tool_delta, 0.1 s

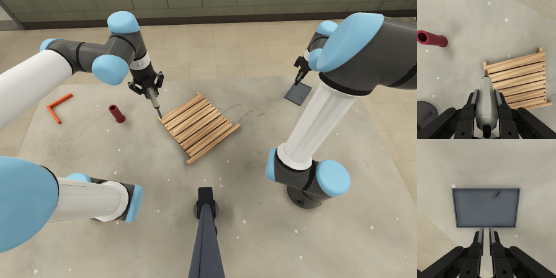R 461 769 721, 0 100 0, -59 0 -80, 10. L -227 613 515, 1 100 0, 91 -1 42, 27. Camera 844, 0 89 45, 100 0 0

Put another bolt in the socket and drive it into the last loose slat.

R500500500 L499500500500500500490
